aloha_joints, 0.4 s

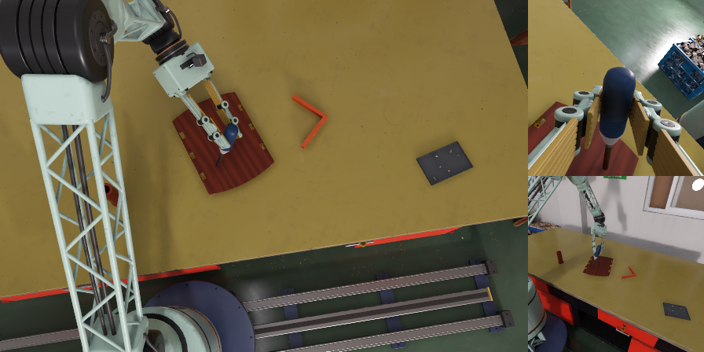R joints 9 42 103 -32 86 -41, 554 -264 199, -72 -43 -54, -64 72 29, 35. Torso joints 25. Base. Camera 107 -308 1235, 30 -3 -95, -13 -99 -1
[0.155, 0.741, 1.790, -0.558, 1.500, -0.721, 0.20, 0.025, 0.000, 0.000, 0.000]

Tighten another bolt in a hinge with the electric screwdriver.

[0.182, 0.756, 1.786, -0.717, 1.493, -0.529, 0.15, 0.025, 0.000, 0.000, 0.000]
